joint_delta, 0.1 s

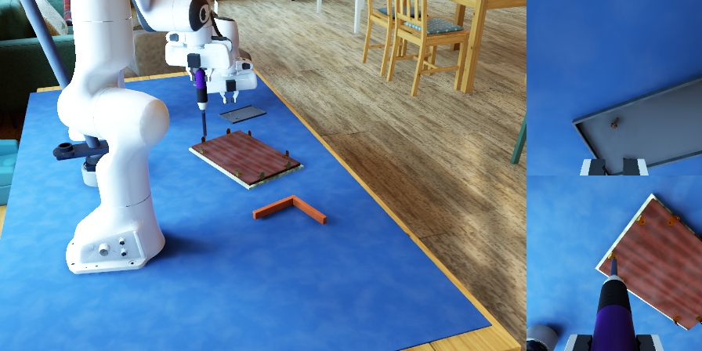R joints 45 4 14 129 -1 46 3, 330 100 236, 0 2 -100, 84 -54 -1, 31. L joints 17 14 -11 153 19 15 75, 468 335 60, -1 -4 -100, 100 -6 0, 13. Camera 60 -1442 758, 25 84 -49, 96 -29 -2

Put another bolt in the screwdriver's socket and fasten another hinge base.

R499506500504499489501469 L504551510490503456507500
